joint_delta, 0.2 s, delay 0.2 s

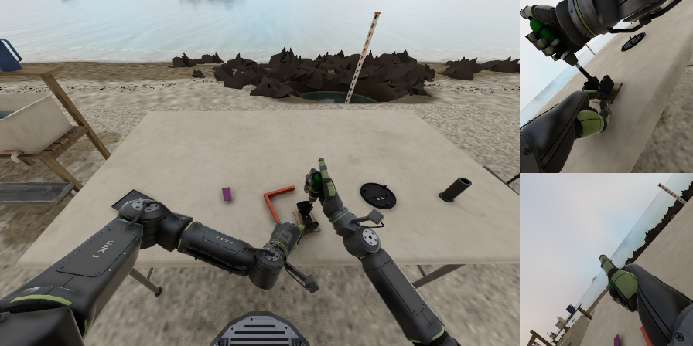R joints -4 29 -15 116 124 -8 -6, 463 -112 201, 33 93 17, 92 -35 15, 0, tips 65 95 80, 22 45 80, 5 38 72, -11 35 69, -29 47 75. L joints 61 11 -109 111 -1 -74 92, 369 -105 -6, 25 -15 -96, -83 47 -29, 0, tips 33 -78 94, 29 -110 121, 5 -41 64, -10 -38 59, -22 -37 55. Torso joints 375. Base. Head 0 45. Camera 102 -1 587, 71 0 -71, 0 -100 0

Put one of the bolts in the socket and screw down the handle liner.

R498499501498499498498500t499500500i500500499m500500499r500501500l500501500 L500498498495516502494501t500500499i499515505m500500500r500500499l500500500 B500500500
